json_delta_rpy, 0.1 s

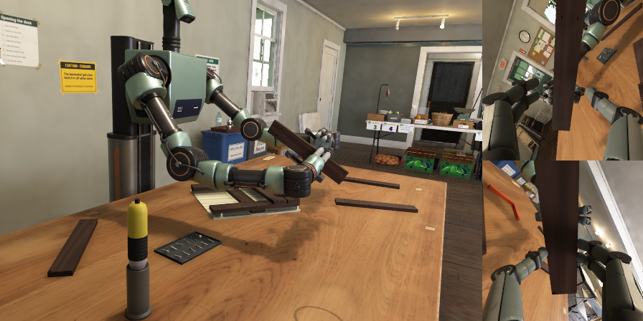R 626 -110 954, 17 99 5, 47 -12 87, 41, tips 0 -31 145, 12 28 146, -12 28 146. L 598 -36 982, -21 -98 0, -49 10 -86, 71, tips 0 45 145, 12 -44 147, -12 -44 146. Base. Camera 673 -1176 1168, -26 94 -21, 96 28 5

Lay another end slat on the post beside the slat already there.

{"right": {"position": {"x": 1.1, "y": 0.2, "z": -0.7}, "grip": 0.21}, "left": {"position": {"x": 1.3, "y": 0.2, "z": -0.7}, "grip": 0.57}, "base": {"forward": -5.1, "left": -0.2, "turn_left": -0.5}}
